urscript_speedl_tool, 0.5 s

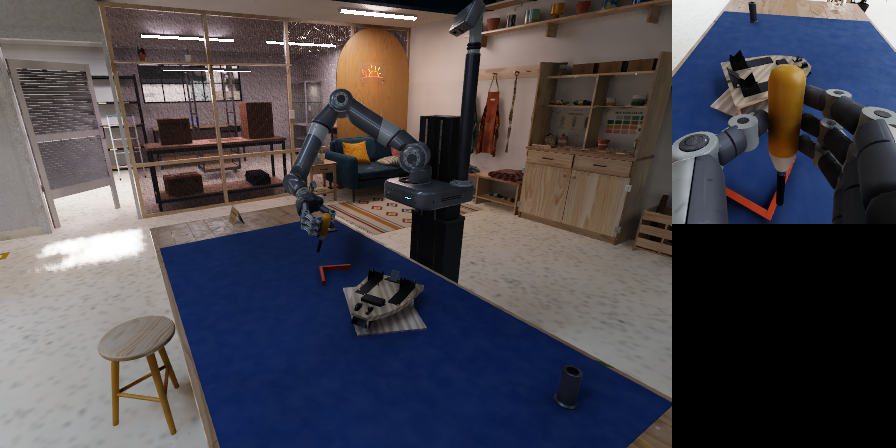R -56 465 1316, 45 42 -78, -87 -1 -50, 28, tips 0 -26 175, 30 25 177, 0 25 178, -30 25 178. Base. Camera 690, -1 33 94, 100 2 0

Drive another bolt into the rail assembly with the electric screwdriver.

speedl(in_tool([-0.132, -0.012, -0.174, -0.41, -0.27, 0.16]), a=5)
rq_move(232)
set_thumb([0.000, 0.000, 0.000])
set_index([0.000, 0.000, 0.000])
set_middle([0.000, 0.000, 0.000])
set_ring([0.000, 0.000, 0.000])
set_base([0.000, 0.000, 0.000])
